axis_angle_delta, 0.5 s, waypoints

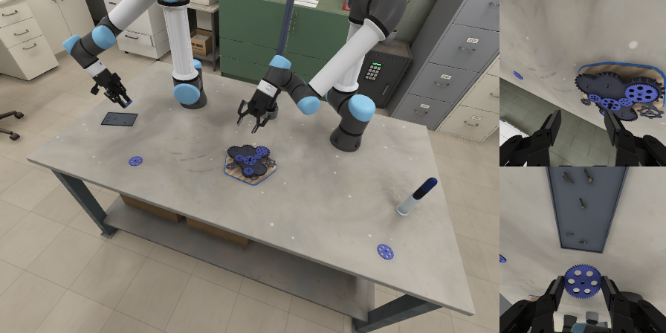R 321 -634 101, -7 50 -86, -92 -37 -14, 55. L 310 -26 145, 57 -26 -78, -13 91 -40, 63. Camera 1088 195 796, -65 -16 -75, -32 95 7

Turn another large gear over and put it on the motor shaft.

right position: 7.2 15.8 3.5; rotation: 0.77 0.34 0.54 22.0; gripper: 4.8
left position: -1.0 -5.4 4.0; rotation: -0.85 -0.41 0.34 31.9
